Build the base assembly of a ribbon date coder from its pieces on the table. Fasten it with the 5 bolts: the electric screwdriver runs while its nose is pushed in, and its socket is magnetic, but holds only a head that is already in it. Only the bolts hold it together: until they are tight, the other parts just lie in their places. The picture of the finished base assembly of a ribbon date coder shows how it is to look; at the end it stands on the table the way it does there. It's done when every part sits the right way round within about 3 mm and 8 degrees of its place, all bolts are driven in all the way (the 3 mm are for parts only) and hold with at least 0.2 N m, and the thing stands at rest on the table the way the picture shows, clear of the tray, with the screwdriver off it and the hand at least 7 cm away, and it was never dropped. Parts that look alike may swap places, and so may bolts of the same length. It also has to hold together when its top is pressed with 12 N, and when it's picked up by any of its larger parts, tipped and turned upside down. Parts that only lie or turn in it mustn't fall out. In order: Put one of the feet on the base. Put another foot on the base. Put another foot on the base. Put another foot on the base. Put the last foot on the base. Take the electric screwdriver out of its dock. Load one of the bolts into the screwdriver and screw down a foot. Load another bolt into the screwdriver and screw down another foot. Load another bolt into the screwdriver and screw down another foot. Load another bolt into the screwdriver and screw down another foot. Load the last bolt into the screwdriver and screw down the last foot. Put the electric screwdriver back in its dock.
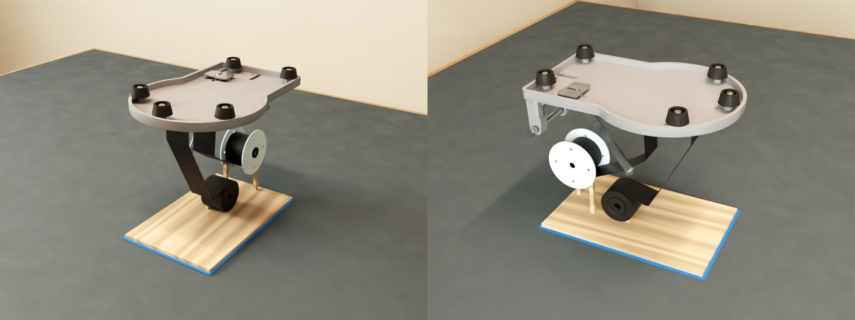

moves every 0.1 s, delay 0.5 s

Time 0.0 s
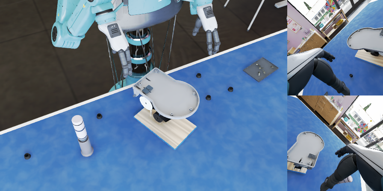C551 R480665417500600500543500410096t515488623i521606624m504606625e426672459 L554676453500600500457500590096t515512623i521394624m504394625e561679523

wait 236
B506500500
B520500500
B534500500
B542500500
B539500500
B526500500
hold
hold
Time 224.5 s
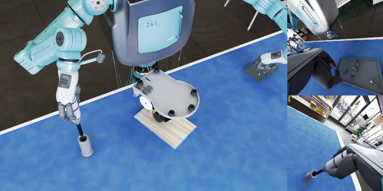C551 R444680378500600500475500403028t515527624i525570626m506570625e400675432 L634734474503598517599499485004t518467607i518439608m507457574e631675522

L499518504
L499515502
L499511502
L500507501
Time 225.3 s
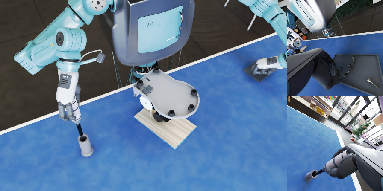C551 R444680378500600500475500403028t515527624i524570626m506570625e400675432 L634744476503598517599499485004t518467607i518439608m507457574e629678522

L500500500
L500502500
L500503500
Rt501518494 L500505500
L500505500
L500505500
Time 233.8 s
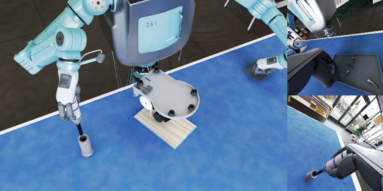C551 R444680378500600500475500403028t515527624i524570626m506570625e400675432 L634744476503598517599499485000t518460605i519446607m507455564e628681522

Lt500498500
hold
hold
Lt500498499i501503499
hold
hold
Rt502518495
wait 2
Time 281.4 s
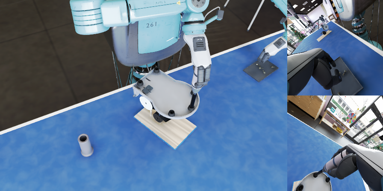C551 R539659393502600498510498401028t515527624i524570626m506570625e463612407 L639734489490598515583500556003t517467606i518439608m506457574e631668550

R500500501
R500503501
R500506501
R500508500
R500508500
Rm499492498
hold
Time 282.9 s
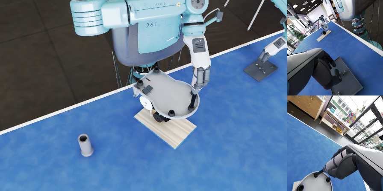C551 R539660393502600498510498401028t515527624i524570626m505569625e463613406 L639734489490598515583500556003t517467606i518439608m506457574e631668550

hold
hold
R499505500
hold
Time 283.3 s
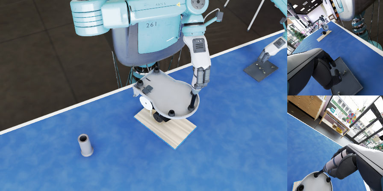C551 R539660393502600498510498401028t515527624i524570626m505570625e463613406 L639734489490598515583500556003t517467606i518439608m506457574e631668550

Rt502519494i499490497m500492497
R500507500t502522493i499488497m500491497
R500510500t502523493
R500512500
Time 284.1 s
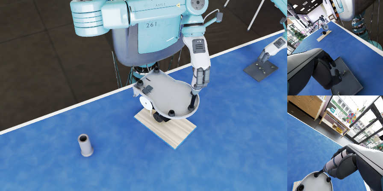C551 R539661393502600498510498401027t514527624i525570625m505569625e463613406 L639734489490598515583500556003t517467606i518439608m506457574e631668550

Rm500490497
hold
hold
R500514500
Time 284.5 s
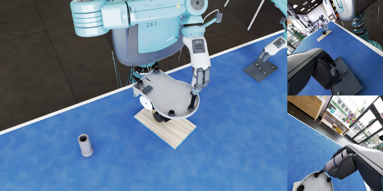C551 R539661393503600497510497401027t514527624i525569625m505569625e463614406 L639734489490598515583500556003t517467606i518439608m506457574e631668550

hold
hold
hold
R500513499501500501500
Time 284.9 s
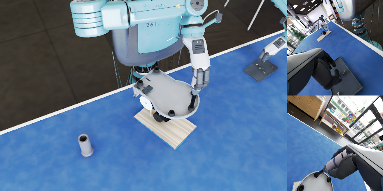C551 R539661393503600497510497401027t514527624i525569625m506569625e463614406 L639734489490598515583500556003t517467606i518439608m506457574e631668550

Rt511521494
hold
hold
hold
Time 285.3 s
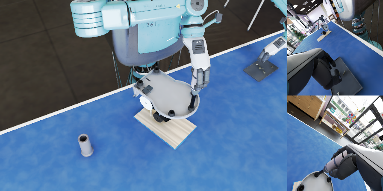C551 R539662393502600497510497401027t510528624i525569625m506570625e463614406 L639734489490598515583500556003t517467606i518439608m506457574e631668550

hold
hold
hold
hold
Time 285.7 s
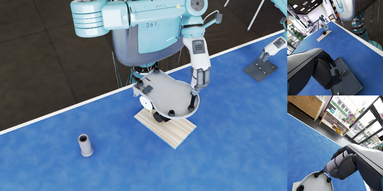C551 R540662393502600497510496401026t508528624i525568625m506571625e463614406 L639734489490598515583500556003t517467606i518439608m506457574e631668550

hold
hold
hold
hold
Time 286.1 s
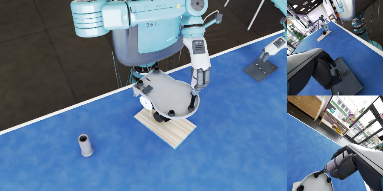C551 R540662393502600497510496401026t508528624i525568625m506571625e463614406 L639734489490598515583500556003t517467606i518439608m506457574e631668550

hold
R499509500t509521494
R499502499t508520494i498491498m500490497
R499494499t508519495i498491498
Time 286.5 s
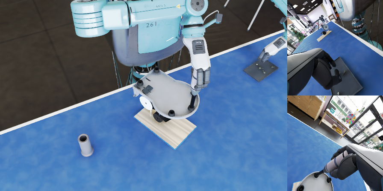C551 R540662393502600497510496401026t508528624i525568625m506571625e463614406 L639734489490598515583500556003t517467606i518439608m506457574e631668550

R499486500t506519495
R500483500t505518495
R500479501i498491498m500491497
R500487502m500492497
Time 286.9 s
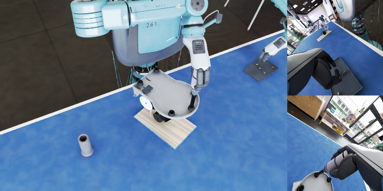C551 R539662393502600497510497401027t509528624i525569625m506571625e463614406 L639734489490598515583500556003t517467606i518439608m506457574e631668550

Rt502518495
hold
R500499500
Rt502518495
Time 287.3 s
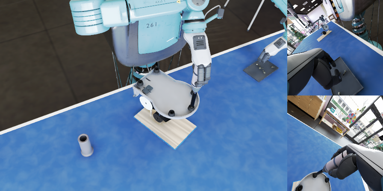C551 R539657393502600498510498401027t512527624i525569625m506570625e463612406 L639734489490598515583500556003t517467606i518439608m506457574e631668550

hold
hold
hold
Rt502517495
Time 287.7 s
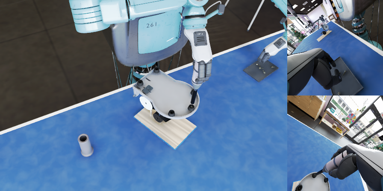C551 R539654393502600498510498401027t511527624i525569625m507570625e463611407 L639734489490598515583500556003t517467606i518439608m506457574e631668550

hold
Ri498492498
hold
hold
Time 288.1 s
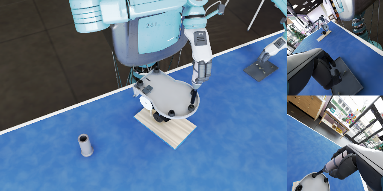C551 R539654393502600498510498401027t510528624i525569625m507570625e463611407 L639734489490598515583500556003t517467606i518439608m506457574e631668550

Rt502517495
hold
hold
hold
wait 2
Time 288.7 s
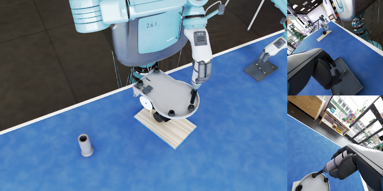C551 R539654393502600498510498401027t510528624i525569625m507571625e463611407 L639734489490598515583500556003t517467606i518439608m506457574e631668550

hold
hold
hold
Rt502517495
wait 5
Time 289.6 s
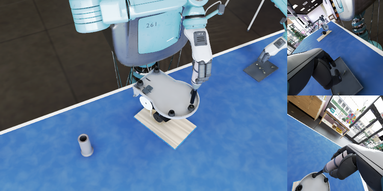C551 R539654393502600498510498401027t509528624i525569625m507571625e463611407 L639734489490598515583500556003t517467606i518439608m506457574e631668550

hold
hold
hold
hold
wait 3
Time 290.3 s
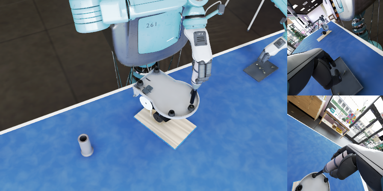C551 R539654393502600498510498401027t508528624i525569625m507571626e463611407 L639734489490598515583500556003t517467606i518439608m506457574e631668550

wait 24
L499507502
L498516504
R500499500 L497522504
L498523504
L499519503
L500514502
L500508500
hold
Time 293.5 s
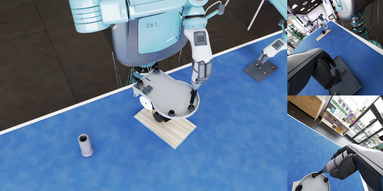C551 R539654393502600498510498401027t508528624i525569625m507571626e463611407 L638738490490598515583500556003t517467606i518439608m506457574e630669550

hold
hold
hold
Ri499492498
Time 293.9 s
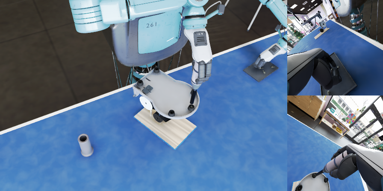C551 R539654393502600498510498401027t508528624i525569625m507571626e463611407 L638745491490598515583500556003t517467606i518439608m506457574e629674549

L500502500
L500504500
L500504500
Ri498493498m499491497 L500504500
L500506500
L500507500t500500501
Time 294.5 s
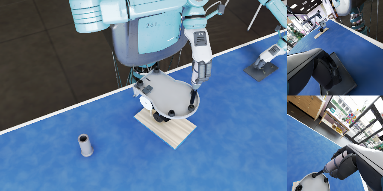C551 R539654393502600498510498401027t508528624i525569625m507571626e463611407 L638746491490598515583500556003t517467606i518439608m506457574e628674549

L500500500
hold
Li499499501
Lt499501501
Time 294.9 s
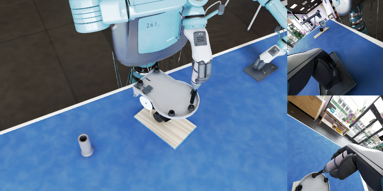C551 R539654393502600498510498401027t508528624i525569625m506571626e463611407 L638747491490598515583500556003t518466606i518440607m506457574e628675548

hold
hold
L499501501t500498501i500503500
Lt500499499i500502499
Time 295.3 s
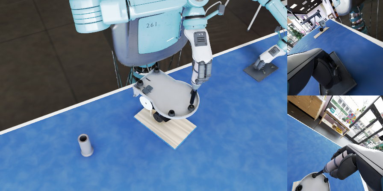C551 R539654393502600498510498401027t508528624i525569625m506571626e463611407 L638747490490598515583500556003t518466606i518439608m506457574e628675548

Lt501497498i501504498m500500498
Lt501495497i501505497m500500497
L500501500i501504498m500500497
L500501500t500497499m500500497
L500501500t500500501i500500501m500500497
L500501500t500499500i500502500m500500497
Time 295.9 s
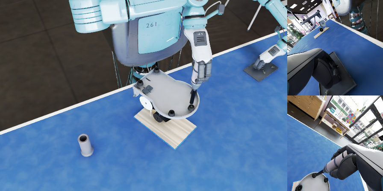C551 R539654393502600498510498401027t508528624i525569625m506571626e463611407 L638747491490598515583500556001t518465606i518441608m506457574e628675549

Li500501500m500500497
L500502500t500499501i500501501m500500497
Lm500499498
Lt500498500i500502500m500499498
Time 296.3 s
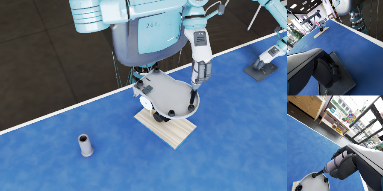C551 R539654393502600498510498401027t508528624i525569625m506571626e463611407 L638747491490598515583500556000t518461604i519445605m506457570e628675548

Lt500497499
Li500502499m500499499
Lt500497499i501503499m500499499
Lm500499498
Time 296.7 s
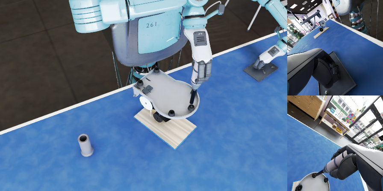C551 R539654393502600498510498401027t508528624i525569625m506571626e463611407 L638747491490598515583500556000t518460604i519445606m506457566e628676548

hold
L500502501i500503499
hold
Lt500496499e492514500
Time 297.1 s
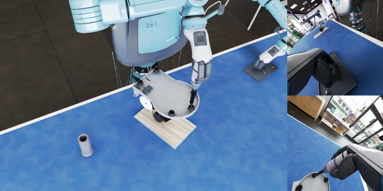C551 R539654393502600498510498401027t508528624i525569625m506571626e463611407 L638747491490598515583500556000t518460604i519446606m506455565e628676548

Rt503516495i499492498 L500500501t500497499
L500496501
L500492501t500498499i500502499
Ri498493498 L500490500
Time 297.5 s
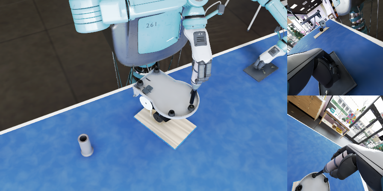C551 R539654393502600498510498401027t508528624i525569625m506571626e463611407 L638747490490598515583500556000t518460604i520446606m506455563e628676548

L500492501
hold
Lt500498500
Lm500500501
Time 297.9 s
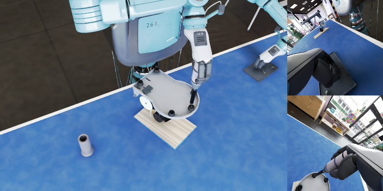C551 R539654393502600498510498401027t508528624i525569625m506571626e463611407 L638746491490598515583500556000t518460605i519446607m506455563e626678549

hold
hold
hold
hold
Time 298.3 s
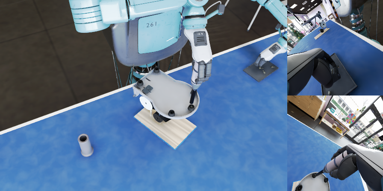C551 R539654393502600498510498401027t508528624i525569625m506571625e463611407 L638743491490598515583500556000t518460605i519446607m506455563e627677550

hold
hold
hold
Lm500501501
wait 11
Rt502516496
hold
hold
hold
Rt503516496
hold
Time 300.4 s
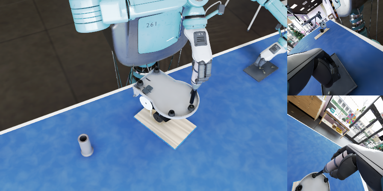C551 R539654393502600498510498401027t508528624i525569625m506571625e463611407 L638743491490598515583500556000t518460605i519445607m506456564e627677550

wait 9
Lt501495497i501506497m500500501
Lt501490494i502510494
Rt504516496 Lt502486492i503513492m500499500
Lm500499499
Li502514491m500499498
hold
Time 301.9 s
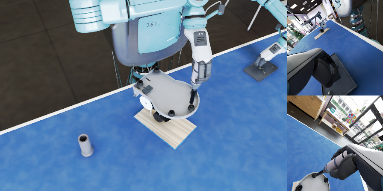C551 R539654393502600498510498401027t508528624i525569625m506571625e463611407 L638743491490598515583500556000t518460605i519445607m506456564e627677550

hold
hold
R500495501 L499497498500499501500
R502487502 L496492494501497503500
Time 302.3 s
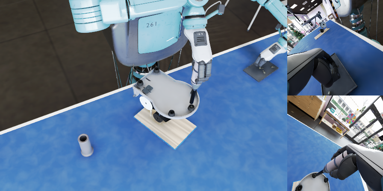C551 R539654393502600498510498401027t508527624i525569625m506571625e463611407 L638743491490598515583500556000t518459605i519446607m506455565e627677550

R507483506501503498500 L492489488503495507500
R516485514503507495500 L488489482504492510500
R524494520504511493500t503516495 L486490477505490512500
R527508525505512492500 L485491475505489514500
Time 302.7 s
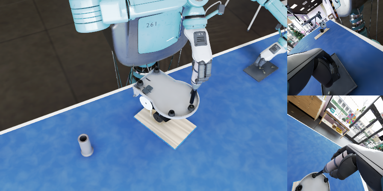C551 R539654393502600498510498401027t508527624i525569625m506571625e463611407 L638743491490598515583500556000t518459605i519446608m506455563e627677550

R527520526505512491500 L484491475505489514500
R526527525504512491500e527510505 L484491474505488514500
R526530523504512492500 L485492475505488514500
R525532521505511493500 L485494475505488514500
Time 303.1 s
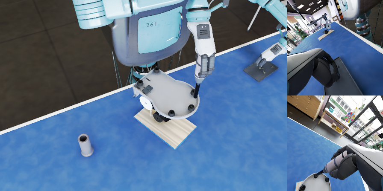C551 R543649396505600500505500400027t508527624i525569625m506571625e467609409 L634739486480597517578505562000t518459605i519446608m506455563e627678547

R523533520504510493500 L484494475505489514500
R521533519503509493500 L483494475505489514500
R518529516503507495500 L483494475505488514500
R512523511502505497500t503516496e514511504 L483495475505488514500
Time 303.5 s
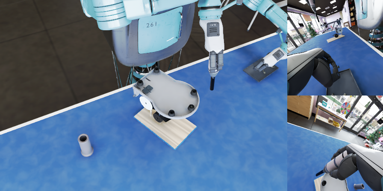C551 R555656406518598504488507401027t508528623i525569625m506571625e478611411 L627735476459589520565514575000t518459605i519446608m506455563e626684539

R507518507501503498500 L483495474505489513500
R505514503 L482494475505489513500
R503510501e504511499 L482495476505488514500
L482495477505488514500
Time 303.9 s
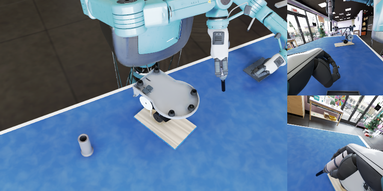C551 R564669414527596506475513404027t508528623i525569625m506571625e489619412 L620732466441578518551519584000t518459605i519446608m506455563e624689533

L482495476505488514500t503487492i503514490
L482496476505488514500
R500499500 L482497476505488514500
L481497476505489514500e490509499
